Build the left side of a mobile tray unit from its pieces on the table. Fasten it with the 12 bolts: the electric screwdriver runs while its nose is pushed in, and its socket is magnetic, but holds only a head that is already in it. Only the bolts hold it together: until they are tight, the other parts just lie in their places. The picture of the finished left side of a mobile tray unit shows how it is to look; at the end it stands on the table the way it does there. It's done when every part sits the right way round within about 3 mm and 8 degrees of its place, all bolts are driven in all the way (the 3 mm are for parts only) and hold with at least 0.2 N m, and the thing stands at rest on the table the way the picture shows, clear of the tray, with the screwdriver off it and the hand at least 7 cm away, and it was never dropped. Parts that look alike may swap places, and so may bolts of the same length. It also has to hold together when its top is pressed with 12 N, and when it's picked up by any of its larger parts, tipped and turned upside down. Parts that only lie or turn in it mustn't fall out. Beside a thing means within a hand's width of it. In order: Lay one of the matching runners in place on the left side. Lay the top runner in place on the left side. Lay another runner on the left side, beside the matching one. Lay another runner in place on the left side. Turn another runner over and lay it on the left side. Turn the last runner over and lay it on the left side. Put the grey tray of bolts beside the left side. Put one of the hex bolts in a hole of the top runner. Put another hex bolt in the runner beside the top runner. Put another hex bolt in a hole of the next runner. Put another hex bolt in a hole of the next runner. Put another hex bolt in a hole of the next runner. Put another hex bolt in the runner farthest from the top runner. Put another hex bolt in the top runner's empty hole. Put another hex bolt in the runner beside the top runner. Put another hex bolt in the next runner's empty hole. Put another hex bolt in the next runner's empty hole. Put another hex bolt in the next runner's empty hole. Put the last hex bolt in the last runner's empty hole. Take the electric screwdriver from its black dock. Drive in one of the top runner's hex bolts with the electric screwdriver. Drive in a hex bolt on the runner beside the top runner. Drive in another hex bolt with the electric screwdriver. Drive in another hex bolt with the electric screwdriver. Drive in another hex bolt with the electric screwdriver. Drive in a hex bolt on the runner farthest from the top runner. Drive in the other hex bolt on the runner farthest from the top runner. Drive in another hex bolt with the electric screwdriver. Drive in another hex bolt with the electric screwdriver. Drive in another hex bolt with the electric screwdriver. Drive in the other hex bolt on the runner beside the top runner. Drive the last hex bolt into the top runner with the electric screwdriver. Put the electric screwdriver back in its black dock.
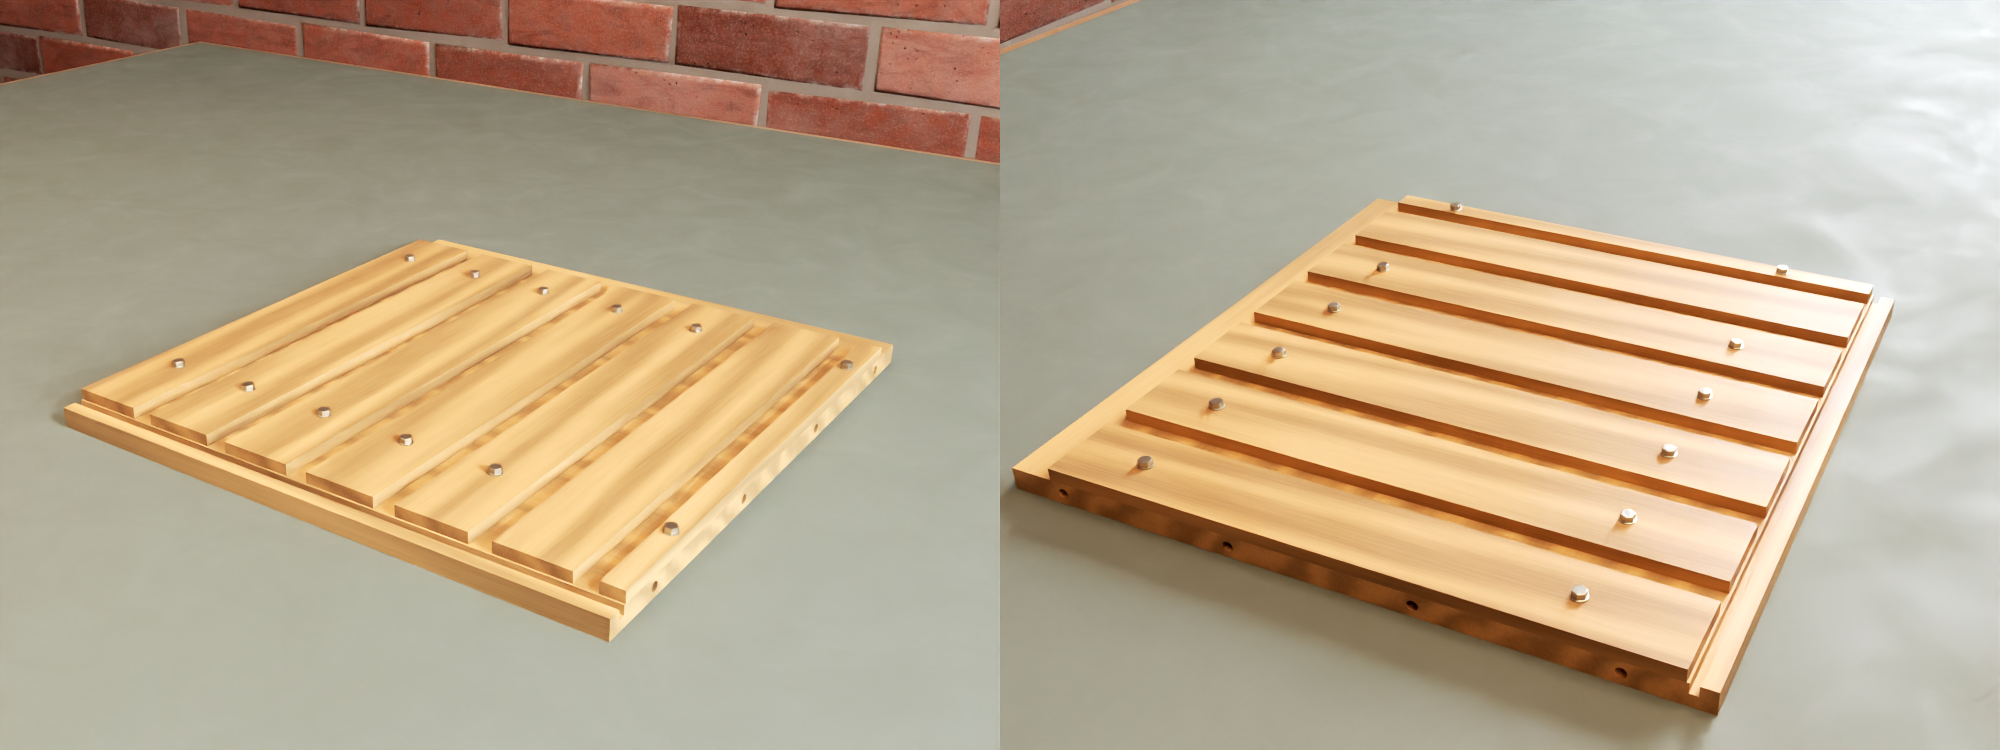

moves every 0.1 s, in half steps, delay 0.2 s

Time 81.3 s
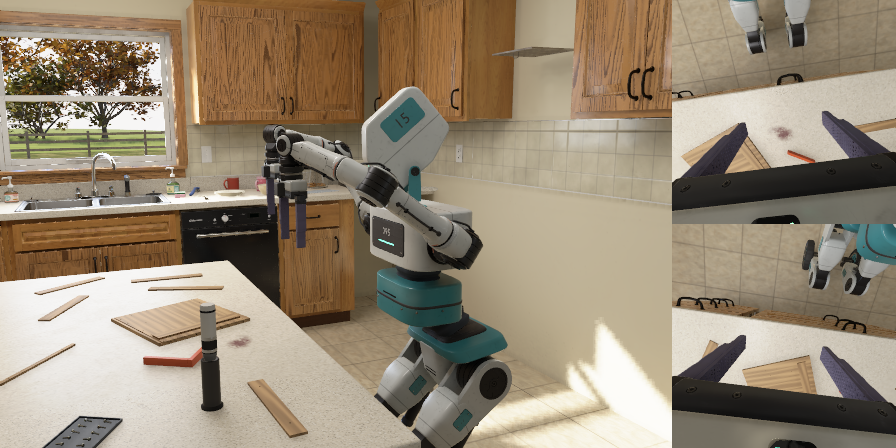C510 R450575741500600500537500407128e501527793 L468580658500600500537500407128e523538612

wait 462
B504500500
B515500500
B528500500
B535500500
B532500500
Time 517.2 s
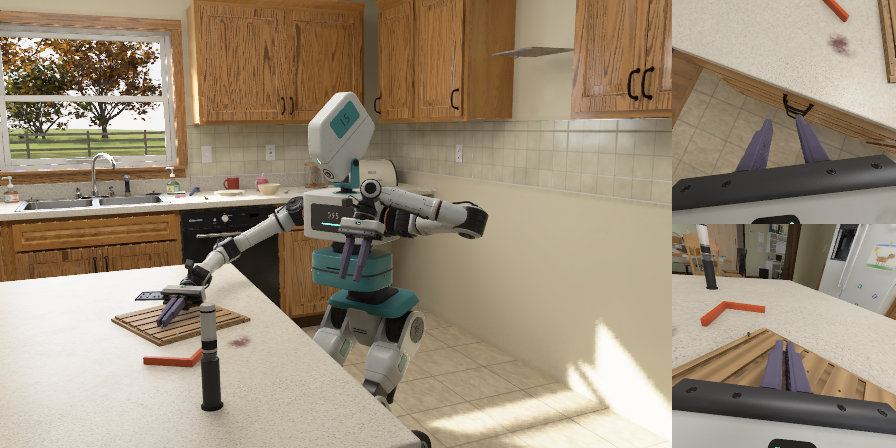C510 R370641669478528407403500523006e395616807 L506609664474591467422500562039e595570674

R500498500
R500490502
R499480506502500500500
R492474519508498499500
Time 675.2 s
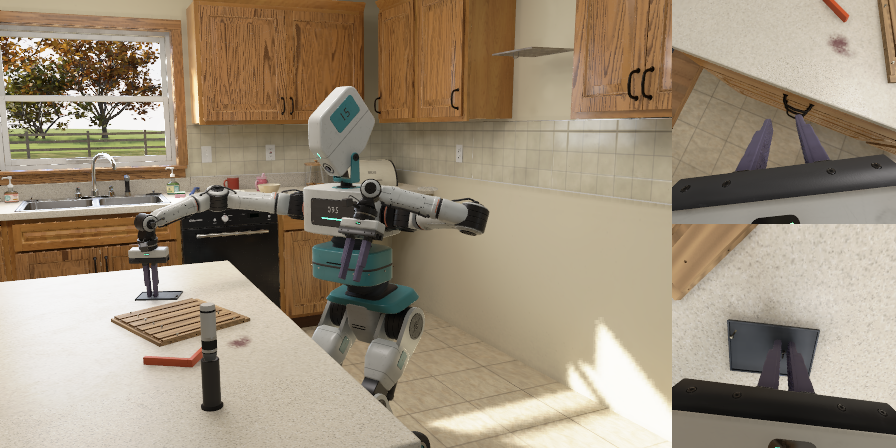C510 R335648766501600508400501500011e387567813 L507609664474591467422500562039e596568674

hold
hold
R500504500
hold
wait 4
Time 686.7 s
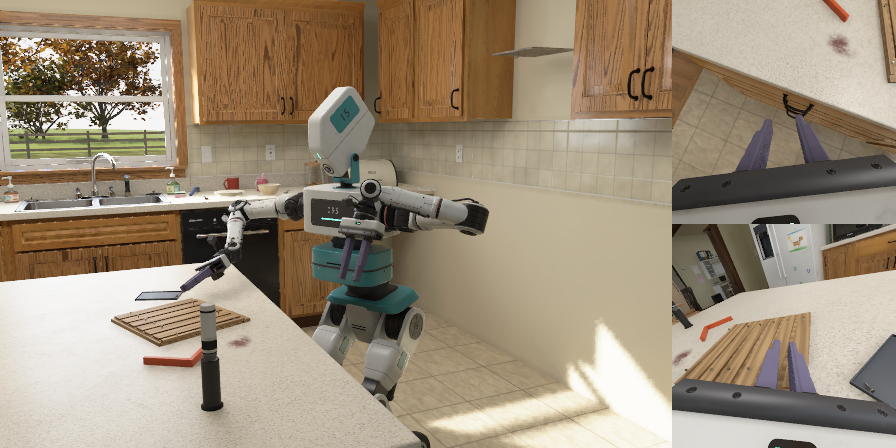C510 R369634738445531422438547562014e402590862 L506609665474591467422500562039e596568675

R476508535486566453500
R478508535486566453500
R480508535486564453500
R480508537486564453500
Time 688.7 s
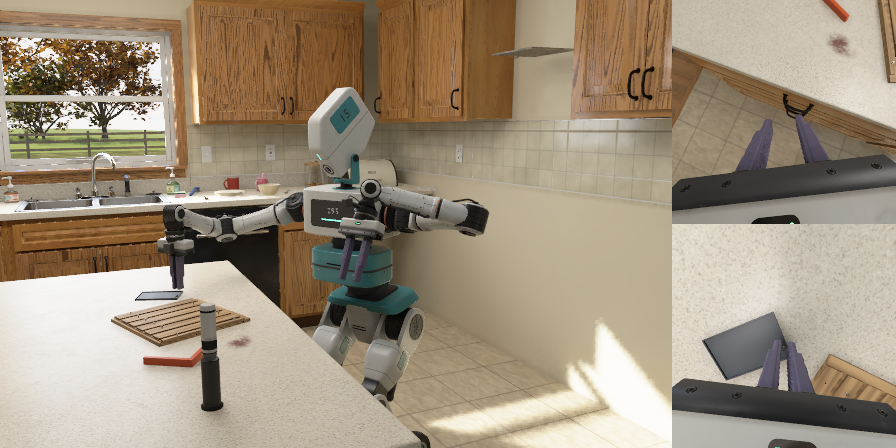C510 R358642766500600500588500452011e391600829 L506609665474591467421500562039e596568675

hold
hold
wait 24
R502506500e498492504
R502512500
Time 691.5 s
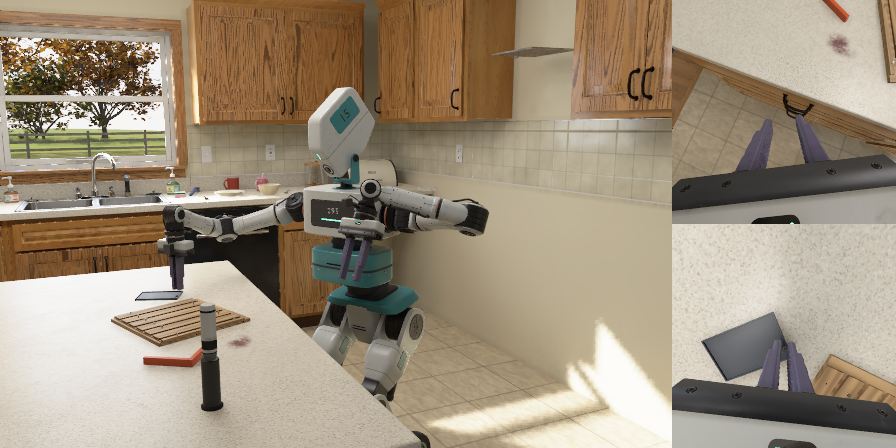C510 R358642766500600500588500453011e391600829 L506609664474591467422500562039e596568675

R500518500500498500500e499492508
R500520502
R500516500
R500514500
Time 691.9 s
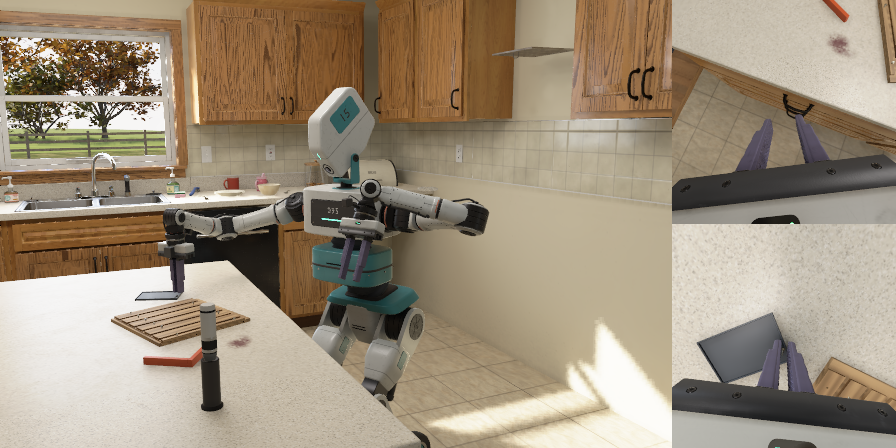C510 R358646767500600500588500453011e391599831 L506609664474591467422500562039e596568674

R500510500
hold
R500502500
R500502500500500500496
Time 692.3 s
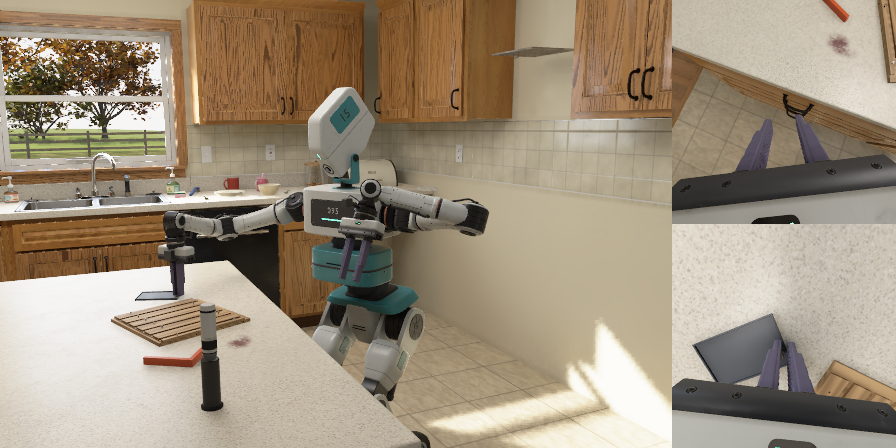C510 R358648766500600500588500453011e391599831 L506609664474591467422500562039e596568674

hold
hold
hold
hold
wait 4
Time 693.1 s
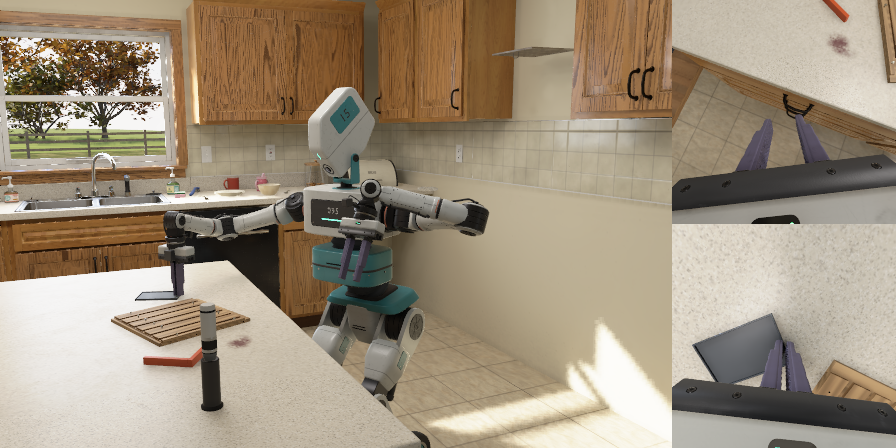C510 R358648766500600500588500453007e391599831 L506609664474591467422500562039e596568674

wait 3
R496500500
R493500505
R489498507
R483498508
R483500508
R483502508
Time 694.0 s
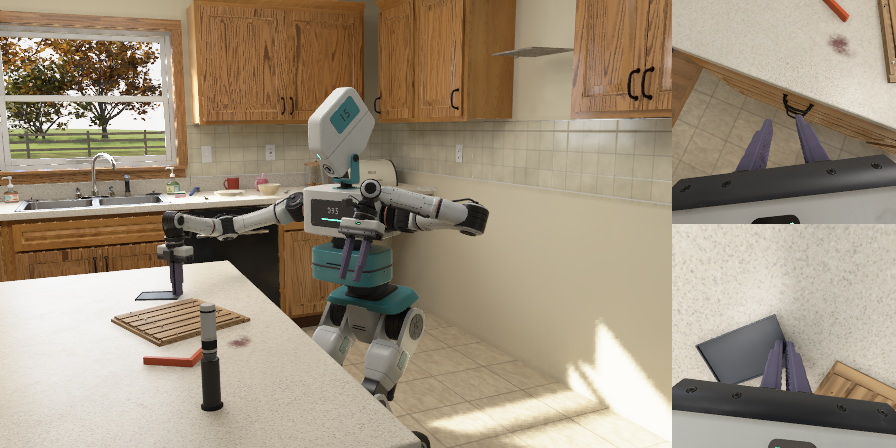C510 R356647768500600500588500453007e391599831 L506609664474591467422500562039e596568675

R487500508
R493500505
R496500500500500500503
R498500500
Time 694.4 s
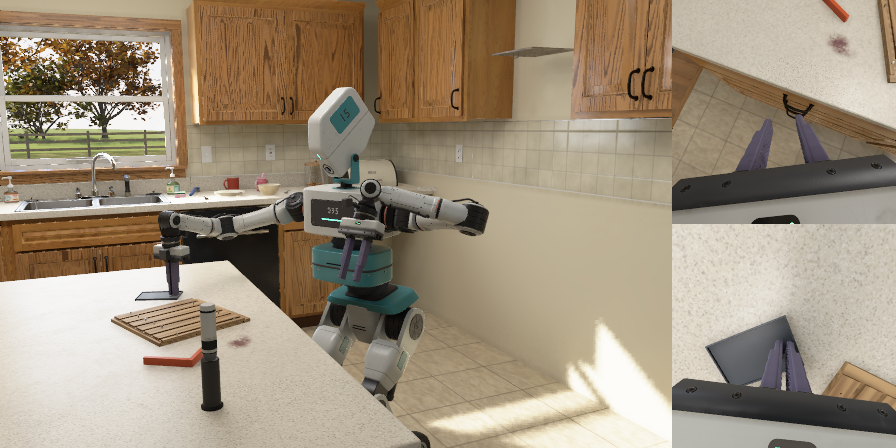C510 R353648769501600500588500453007e391598831 L506609664474591467422500562039e596568675

hold
hold
hold
hold
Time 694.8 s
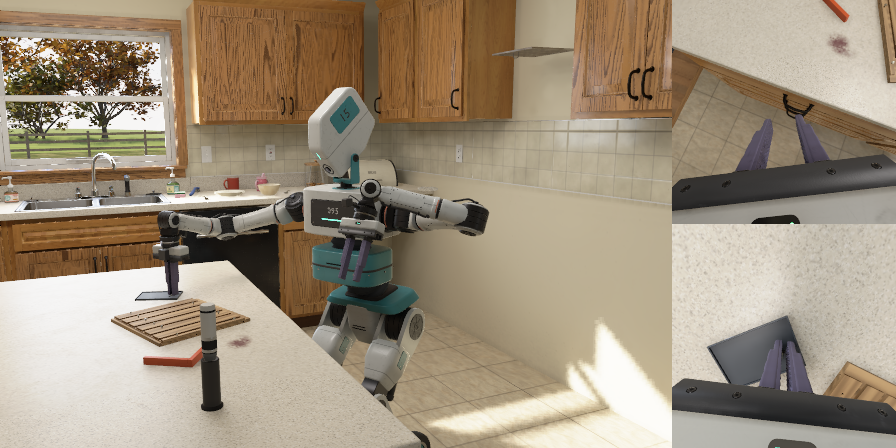C510 R353648769501600500588500453009e391598831 L506609664474591467422500562039e596568674

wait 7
R500502500
R500504500
R500506500
R500508500
hold
R500504500
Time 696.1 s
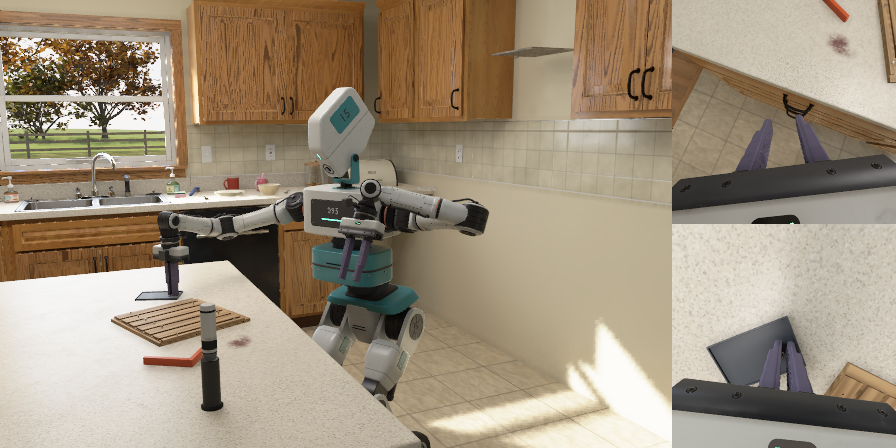C510 R352649769501600500588500453009e391599831 L506609664474591467422500562039e596568674

R500504500500500500491
hold
hold
hold
hold
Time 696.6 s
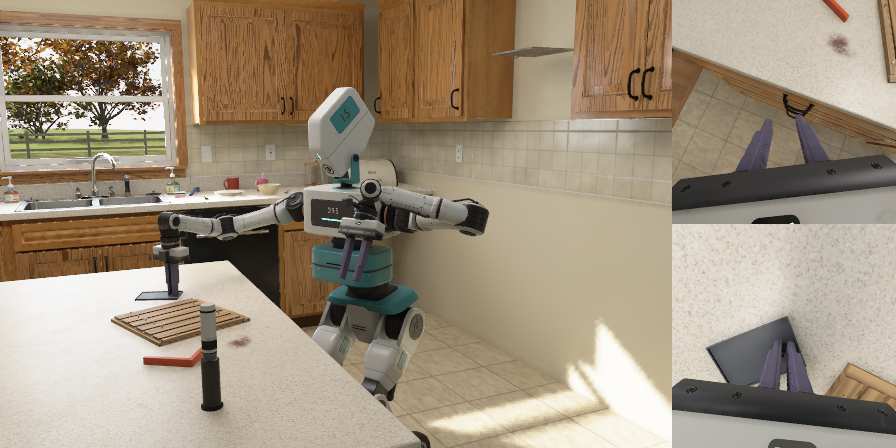C510 R352649769500600500588500453006e391599832 L506609664474591467422500562039e596568674

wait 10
R502498500
R502488500
R500464500502494502500
R502438498505486505500e491466495
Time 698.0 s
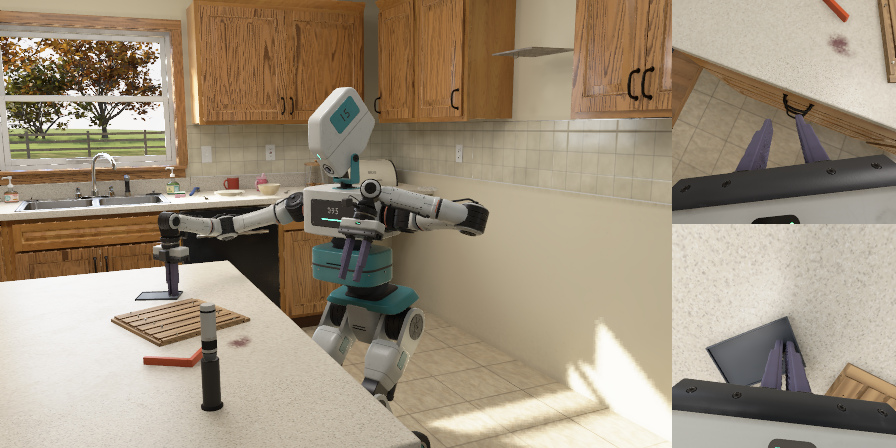C510 R353648769500600500588500453006e391598831 L506609664474591467421500562039e596568674

R505420495508472513500e488448499
R510408497511456521500e488442503
R513408494515444526500e493440505
R515412492518436530500e495440505
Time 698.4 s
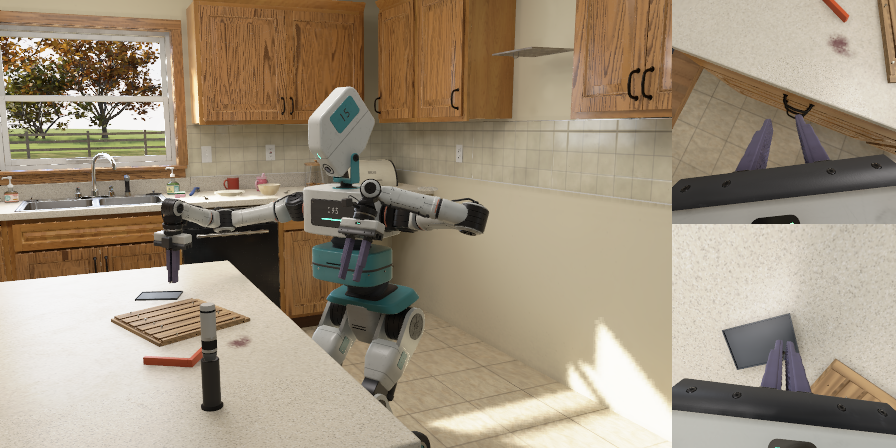C510 R354631769490599505596511474006e388589831 L506609664474591467421500562039e596568674

R517430490518432530500
R515450488518432530500
R514466486520432532500
R516482486520434532500
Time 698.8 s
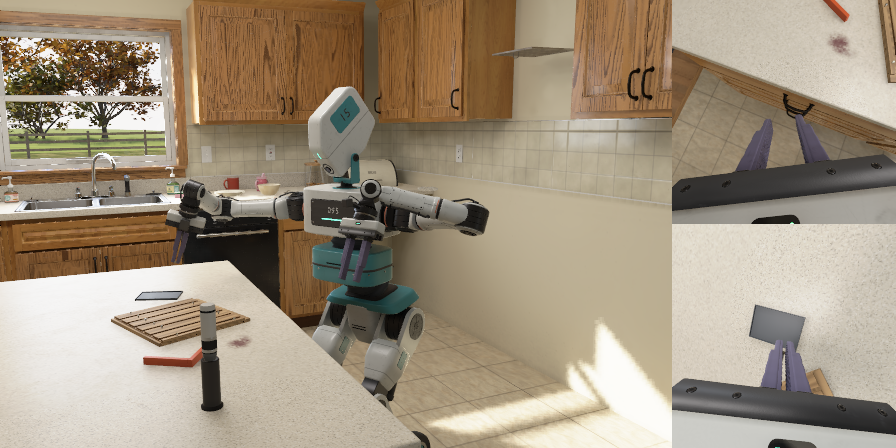C510 R357615767463593505590534526006e388580833 L506609664474591467421500562039e596568675

R516490484518432532500
R518492484518432530500
R520492484518432530500
R520492482518432532500
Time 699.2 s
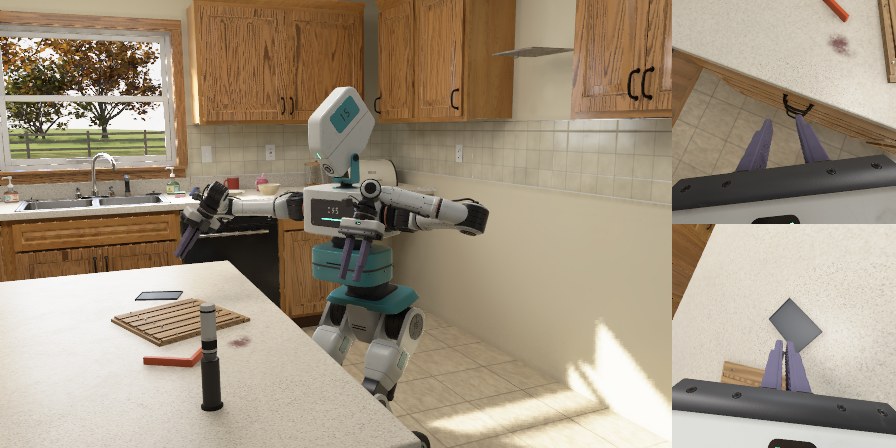C510 R361612763441580493553545572006e390579839 L506609664474591467422500562039e596568675

R522494481518432532500
R524494481518430530500
R526502479518430530500
R528516479518432532500
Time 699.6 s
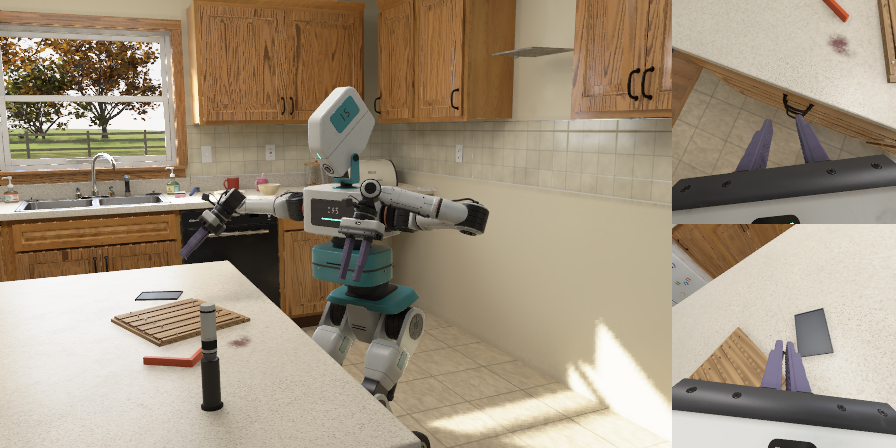C510 R366610759433567469497540592006e395578853 L506609664474591467422500562039e596568675

R530536478518432532500
R532558480518430530500
R530574482518434530500
R528580483515440528500
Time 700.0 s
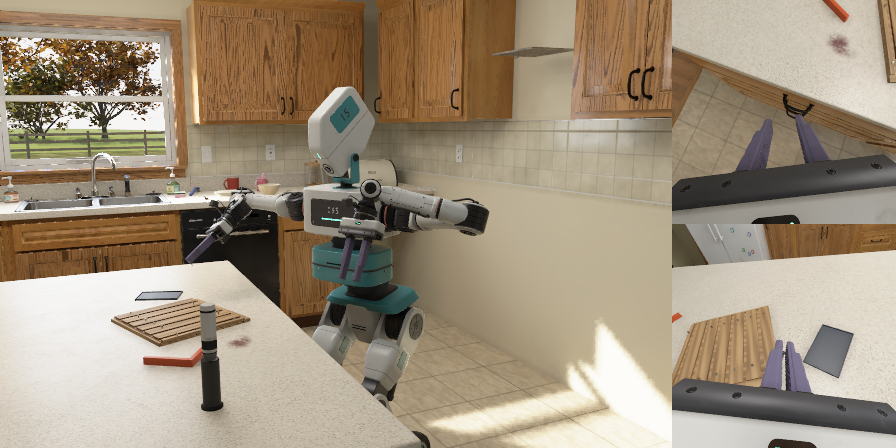C510 R372618754441558444443520580006e405573867 L506609664474591467422500562039e596568675

R520576482512452521500e507502507
R510564485508468513500 Le498502500
R501544488505484505500
R497524490
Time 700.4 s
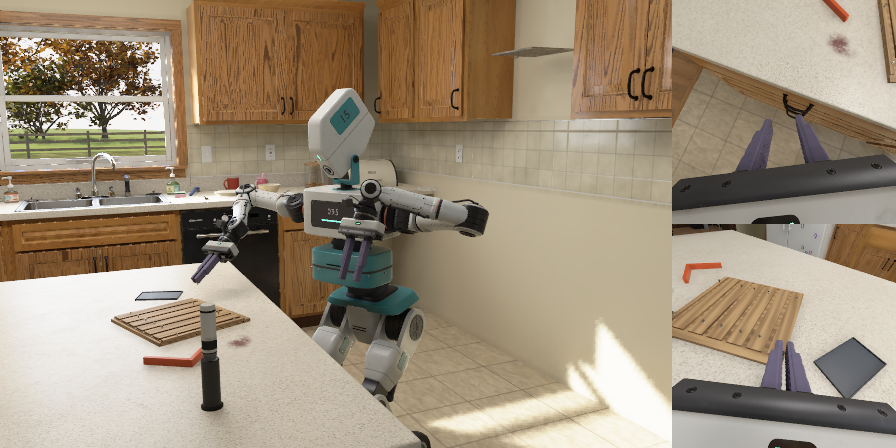C510 R377634750455555429416501554006e407572869 L506609664474591467422500562039e595569675

R497514494
hold
R500500500500500500500
hold
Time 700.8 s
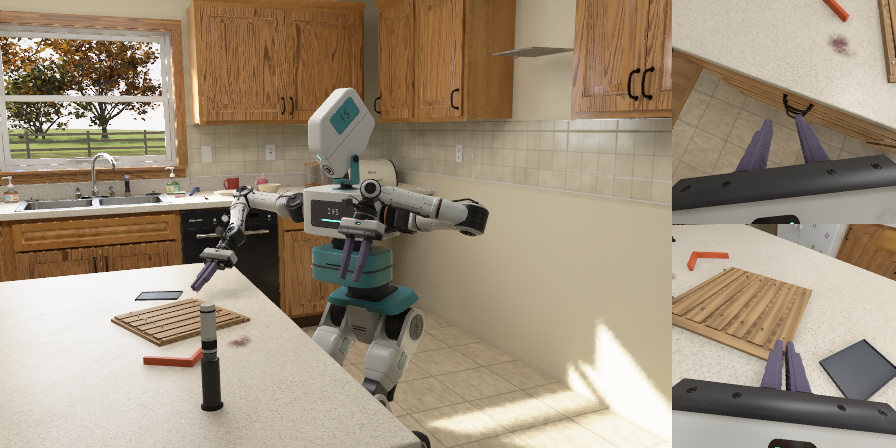C510 R376638749456555429415500552006e405573867 L506609664474591467422500562039e596568675

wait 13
R493500489496500502500
R483502472493500505500
R477504458491500505500
R474502453491500505500
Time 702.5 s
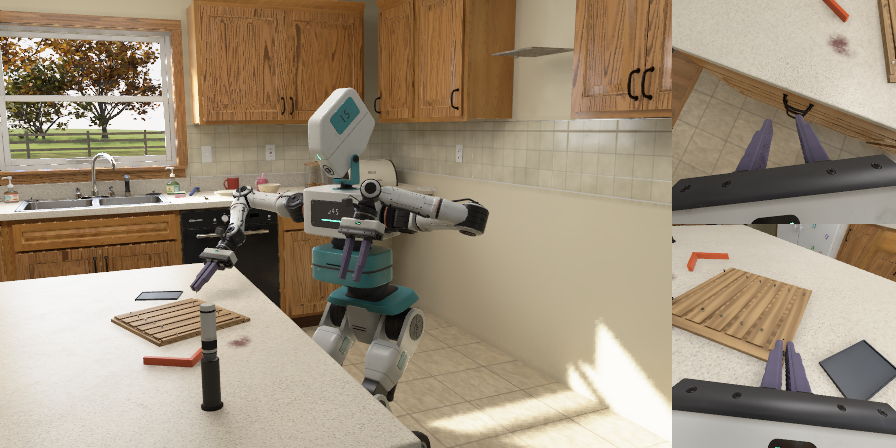C510 R375638747456553428415500552006e403575865 L506609665474591467422500562039e596568675

R479504462493500505500
R488508479
R493510491
R495508495
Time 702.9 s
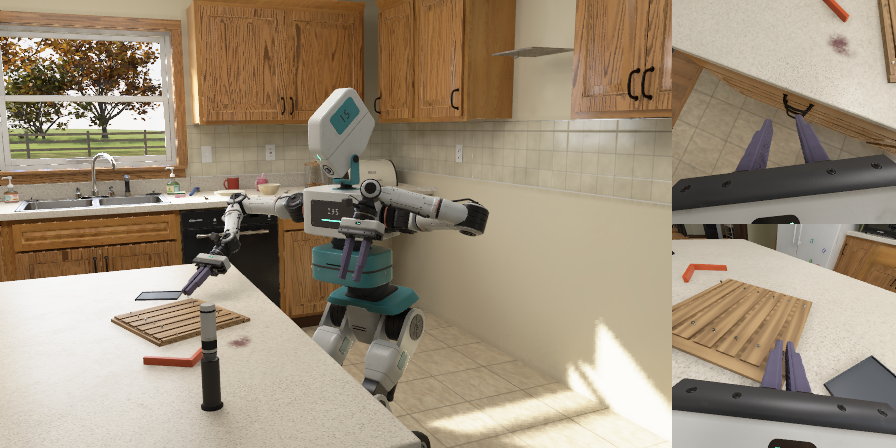C510 R370639738454547425415500552006e399581859 L506609664474591467421500562039e596568675

R498508496
R500506498
R500504500
R498502498
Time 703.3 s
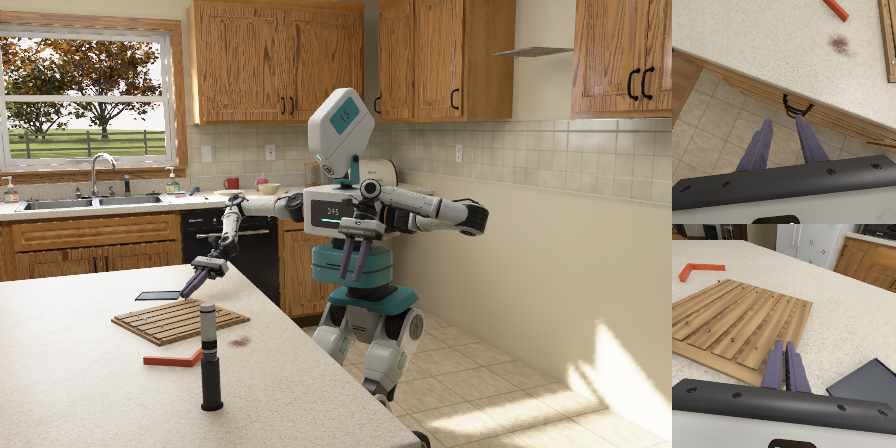C510 R369640737454547425415500552006e398582858 L506609664474591467422500562039e596568675

R498502496498500500500
R498502498498500502500
R498502498495500505500
R498502498491502505500
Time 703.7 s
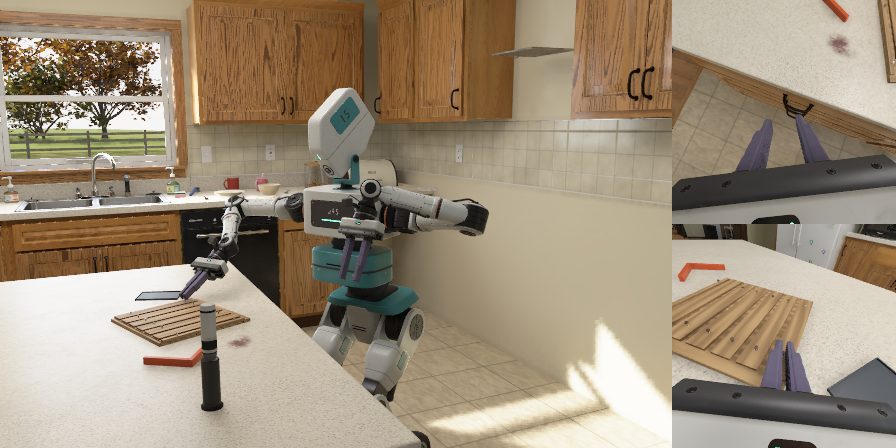C510 R369641737454546424415500552006e398582858 L506609665474591467422500562039e596568675

R498502500487500508500
R498502502483500512500
R498502502483500510500
R500502502485500508500
